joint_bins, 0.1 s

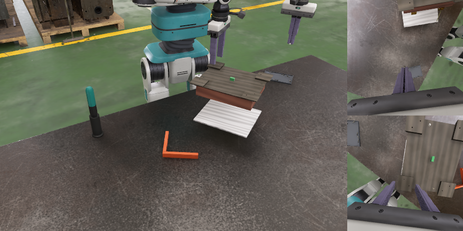R joints 99 7 -97 100 -82 83 51, 367 39 226, 0 0 -100, 65 -76 0, 70. L joints 66 73 -53 110 -92 106 -15, 399 390 263, 0 1 -100, -76 -65 -1, 2. Torso joints 407. Base. Camera 1434 -548 802, -76 28 -59, 34 94 0

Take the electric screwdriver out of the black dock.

129 128 129 128 129 129 128 140 128 128 128 128 128 128 128 0 128 128 128 128
